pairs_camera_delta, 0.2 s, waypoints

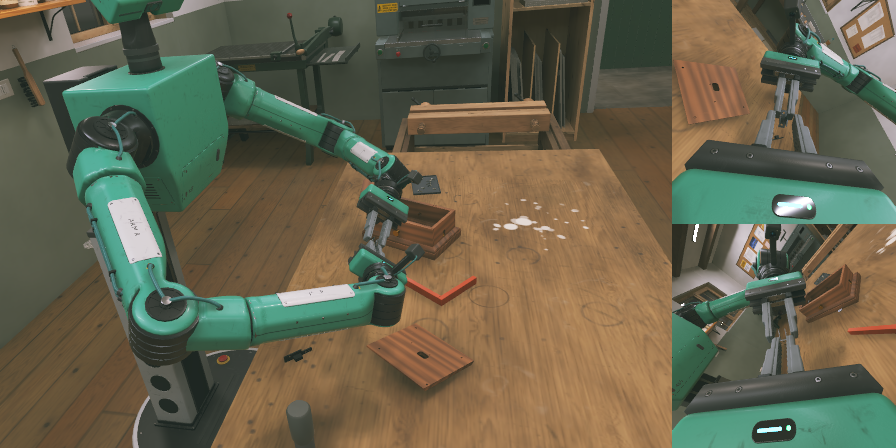R 81 53 1108, -1 -40 92, 82 51 24, 9. L 85 33 1130, -25 75 -62, -83 -49 -26, 26. Base. Camera 801, -10 -87 -48

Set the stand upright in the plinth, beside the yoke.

R: position x=+0 y=+0 z=+0 grip=-9 | L: position x=+0 y=+0 z=+0 grip=-26 | base forward=+0 left=+0 turn_left=+0.0
